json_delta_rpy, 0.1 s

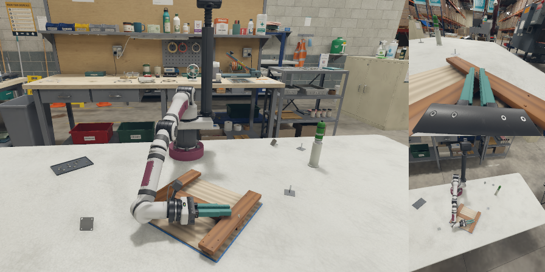R 505 88 808, 0 100 -8, 100 0 0, 11. Camera 1093 -66 1278, -92 13 -36, 13 99 2

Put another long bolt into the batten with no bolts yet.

{"arm": {"position": {"x": -0.5, "y": -2.2, "z": 3.1}}}
